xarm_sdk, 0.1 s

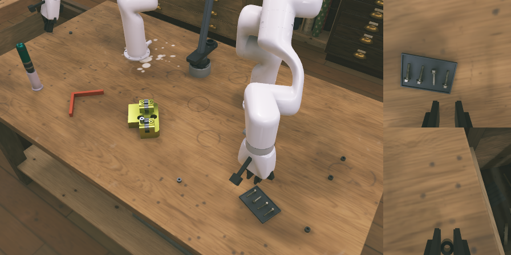R 208 -779 68, 41 -8 -91, -21 -98 -1, 15. L 460 507 119, -9 1 -100, -17 -98 0, 19. Camera 1063 694 947, -57 -39 -72, -57 82 1
right.set_servo_cartesian([208.1, -779.4, 67.5, -179.6, -24.7, -12.2])
right.set_gripper_position(144)
left.set_servo_cartesian([460.1, 507.5, 119.4, 179.8, 5.2, -10.0])
left.set_gripper_position(184)

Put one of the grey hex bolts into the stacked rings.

right.set_servo_cartesian([208.0, -779.5, 67.0, -179.6, -24.8, -12.2])
right.set_gripper_position(74)
left.set_servo_cartesian([460.2, 541.3, 110.1, 180.1, 7.4, -16.2])
